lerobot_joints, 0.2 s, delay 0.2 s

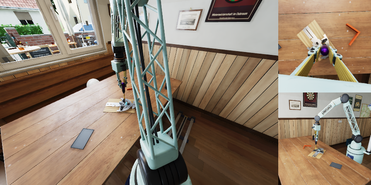R joints 36 24 111 0 45 -23, 574 -400 980, 1 -1 -100, -23 -97 1, 34. Torso joints 12. Base. Head -56 37. Camera 29 138 1456, 45 -67 -60, -83 -56 0
{"j1.pos": 36.2, "j2.pos": 23.8, "j3.pos": 110.6, "j4.pos": -0.3, "j5.pos": 44.7, "j6.pos": -22.5, "grip.pos": 19, "t1.pos": 11.7, "forward.pos": 0.0, "left.pos": 0.0, "turn_left.pos": 0.0, "pan.pos": -56.2, "tilt.pos": 36.7}

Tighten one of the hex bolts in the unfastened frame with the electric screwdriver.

{"j1.pos": 36.4, "j2.pos": 23.8, "j3.pos": 112.3, "j4.pos": -0.3, "j5.pos": 43.1, "j6.pos": -22.7, "grip.pos": 0, "t1.pos": 11.7, "forward.pos": 0.0, "left.pos": 0.0, "turn_left.pos": 0.0, "pan.pos": -56.1, "tilt.pos": 36.7}
